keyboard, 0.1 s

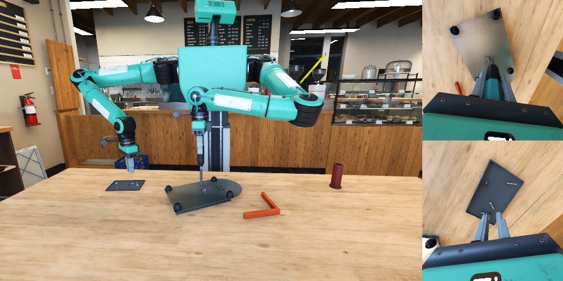R -375 355 876, 0 100 0, -66 0 75, 17. L -43 231 775, 1 100 0, 8 0 100, 28. Base. Camera 431, 0 24 97, 100 1 0

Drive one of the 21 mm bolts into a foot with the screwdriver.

L> x28
